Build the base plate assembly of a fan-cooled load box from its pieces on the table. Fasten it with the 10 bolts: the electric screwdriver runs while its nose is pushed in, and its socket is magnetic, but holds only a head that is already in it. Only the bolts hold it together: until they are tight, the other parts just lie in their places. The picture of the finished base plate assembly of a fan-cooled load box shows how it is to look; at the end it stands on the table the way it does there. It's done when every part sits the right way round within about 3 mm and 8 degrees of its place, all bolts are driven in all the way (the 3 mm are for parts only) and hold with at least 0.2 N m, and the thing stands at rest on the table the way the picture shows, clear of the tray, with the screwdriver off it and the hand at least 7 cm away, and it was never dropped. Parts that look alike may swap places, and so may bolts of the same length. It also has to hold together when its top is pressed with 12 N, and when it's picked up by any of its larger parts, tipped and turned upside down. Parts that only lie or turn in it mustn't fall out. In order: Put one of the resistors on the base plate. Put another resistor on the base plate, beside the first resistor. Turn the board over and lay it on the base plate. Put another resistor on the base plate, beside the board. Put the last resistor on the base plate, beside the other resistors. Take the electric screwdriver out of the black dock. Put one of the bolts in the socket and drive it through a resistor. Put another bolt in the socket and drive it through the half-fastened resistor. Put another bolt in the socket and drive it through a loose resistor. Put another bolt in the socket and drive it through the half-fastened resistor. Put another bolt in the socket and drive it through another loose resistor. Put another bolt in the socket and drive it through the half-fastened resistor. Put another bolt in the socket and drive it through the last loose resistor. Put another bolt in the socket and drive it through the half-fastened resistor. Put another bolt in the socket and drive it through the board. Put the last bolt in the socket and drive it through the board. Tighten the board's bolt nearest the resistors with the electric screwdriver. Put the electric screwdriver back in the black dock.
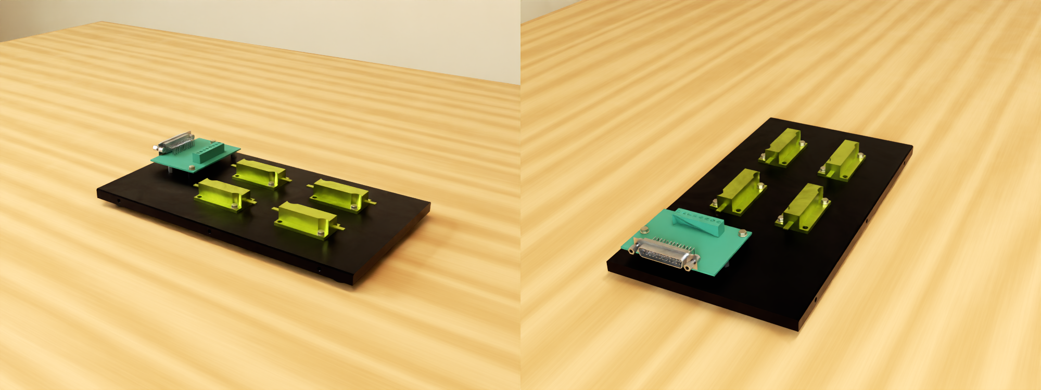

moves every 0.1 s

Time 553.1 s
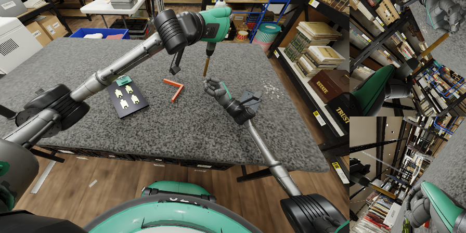C557 R529589348404474512514497599000t518541606i519553607m507545563r490543556l478542551e583597235 L531541363516506598403485517000t534436603i520461566m506462566r491466563l479468560e427562294

L504512499m499493492
L500507499
L499503499
hold
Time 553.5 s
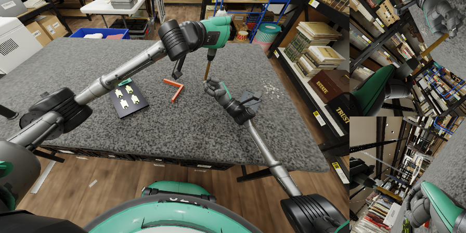C557 R529589348404474512514497599000t518541606i519553607m507545563r490543556l478542551e583597235 L533545363517506598403486518000t534436603i520461566m505462566r491466563l479468560e427564294

R500499500
hold
hold
hold
Ll499493488
Li501492491
Lm500493492
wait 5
Ll500492489
hold
hold
hold
R500499499
R500496499
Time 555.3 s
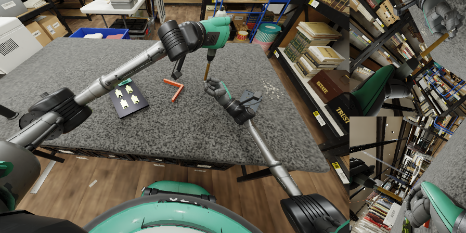C557 R529589348404474512514497599000t518541606i519553607m507545563r490543556l478542551e583597235 L532545363517506598403486518000t534436603i520461566m505462566r491466563l479468560e427564293

R499494499
R499494499
R498496499
R499498500
